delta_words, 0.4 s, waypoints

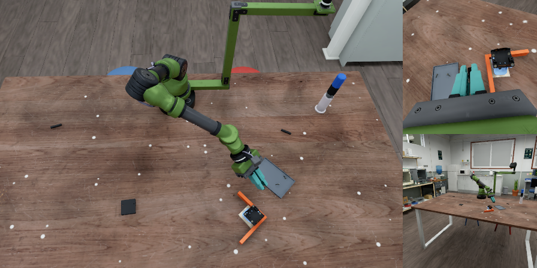R 228 909 339, 57 64 -52, -68 2 -73, 9. Camera 1013, 2 86 51, 100 -2 0

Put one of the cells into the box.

R left 62 up 4 near 67 tipnear 1 cw 4 close 3
